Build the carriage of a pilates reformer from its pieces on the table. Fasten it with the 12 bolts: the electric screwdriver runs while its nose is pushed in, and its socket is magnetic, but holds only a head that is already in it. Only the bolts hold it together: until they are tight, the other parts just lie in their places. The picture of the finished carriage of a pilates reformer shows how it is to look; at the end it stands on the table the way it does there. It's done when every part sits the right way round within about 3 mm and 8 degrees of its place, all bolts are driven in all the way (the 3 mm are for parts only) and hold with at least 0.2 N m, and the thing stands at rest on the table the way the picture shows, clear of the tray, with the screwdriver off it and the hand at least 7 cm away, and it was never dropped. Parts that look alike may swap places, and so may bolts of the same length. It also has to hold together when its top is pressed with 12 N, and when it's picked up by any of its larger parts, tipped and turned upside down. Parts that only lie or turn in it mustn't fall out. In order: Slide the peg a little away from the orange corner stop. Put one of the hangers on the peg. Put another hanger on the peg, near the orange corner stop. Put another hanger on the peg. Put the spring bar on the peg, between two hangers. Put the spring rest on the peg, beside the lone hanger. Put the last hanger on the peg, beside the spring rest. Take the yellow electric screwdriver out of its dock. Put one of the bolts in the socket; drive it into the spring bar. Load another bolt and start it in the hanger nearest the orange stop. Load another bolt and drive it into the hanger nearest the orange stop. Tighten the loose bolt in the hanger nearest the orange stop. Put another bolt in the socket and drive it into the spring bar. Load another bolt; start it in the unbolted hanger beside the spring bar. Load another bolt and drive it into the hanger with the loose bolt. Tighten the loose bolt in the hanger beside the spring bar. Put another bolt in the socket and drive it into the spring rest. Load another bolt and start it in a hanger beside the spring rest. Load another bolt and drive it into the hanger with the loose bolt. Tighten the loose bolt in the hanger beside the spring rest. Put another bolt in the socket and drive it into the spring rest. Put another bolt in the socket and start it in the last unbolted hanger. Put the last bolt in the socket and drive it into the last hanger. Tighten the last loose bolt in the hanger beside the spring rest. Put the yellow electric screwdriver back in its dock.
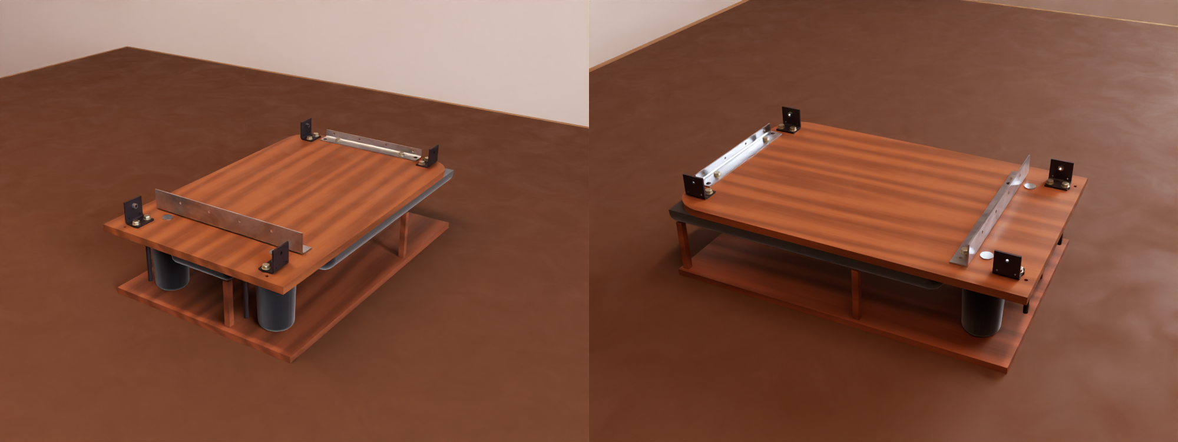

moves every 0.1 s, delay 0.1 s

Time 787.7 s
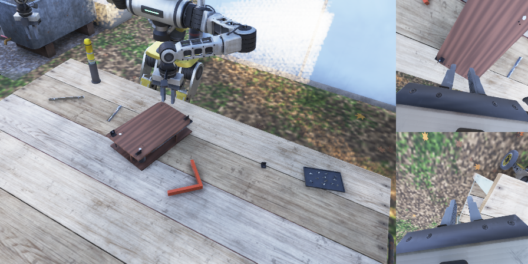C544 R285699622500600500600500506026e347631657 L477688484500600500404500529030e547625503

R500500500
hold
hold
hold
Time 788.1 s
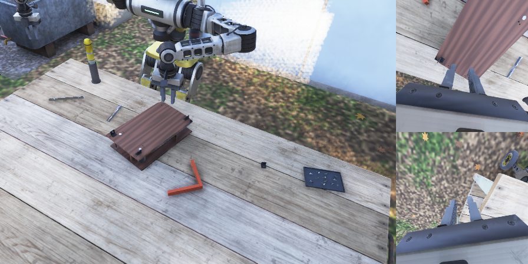C544 R285699621500600500600500507026e347631657 L477688484499600499404500529030e547625503

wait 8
R502500498500499500505
R507501490500495500500
R512503480500490500500
R518505470500485500500
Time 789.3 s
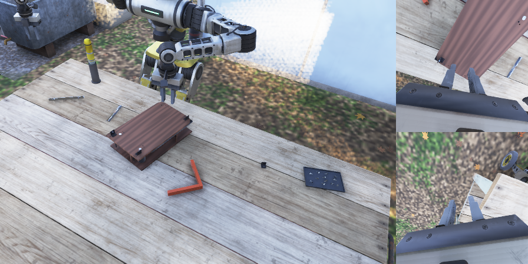C544 R287699618500600500599500512031e347631657 L477688484499600499404500529030e547625503

R523507464500481500504
R526508461500479500500
R528508459500480500504
R527507460500480500500
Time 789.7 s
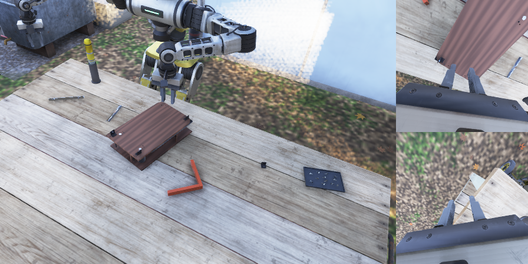C544 R298703603500600500592500540039e345632654 L477688484499600499404500529030e547625503

R526507460500480500503
R524507459500480500500
R522508458500480500504
R522508459499480500500
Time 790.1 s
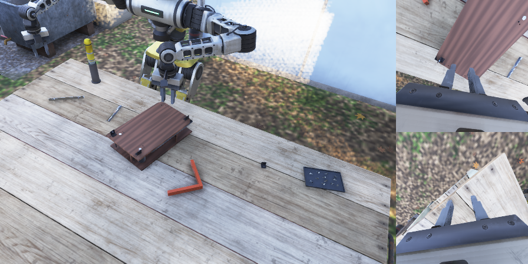C544 R309706585499600500576500565046e341637646 L477688484499600499404500529030e547625503

R523507459499480500504
R524506459500480500500
R526507458500479500503
R526507459500479500500e494512468
